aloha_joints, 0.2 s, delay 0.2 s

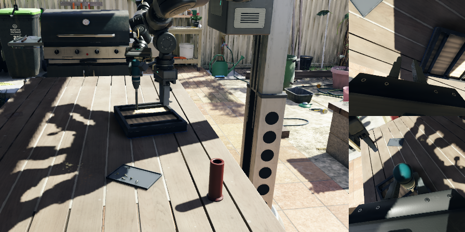R joints 75 26 -105 108 -22 -14 -104, 471 39 230, 14 75 -65, 98 -18 0, 36. L joints 85 44 -113 128 -71 -19 7, 368 281 181, 0 0 -100, 25 -97 0, 28. Torso joints 860. Base. Camera 453 1439 543, -10 -93 -34, -99 10 2
[1.479, 0.761, -1.978, 2.242, -1.231, -0.336, 0.118, 0.26, 1.307, 0.447, -1.836, 1.889, -0.381, -0.248, -1.817, 0.33, 0.860, 0.000, 0.000, 0.000]

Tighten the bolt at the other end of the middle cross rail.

[1.479, 0.760, -1.978, 2.243, -1.232, -0.337, 0.120, 0.26, 1.322, 0.520, -1.910, 2.055, -0.401, -0.096, -2.023, 0.00, 0.860, 0.000, 0.000, 0.000]
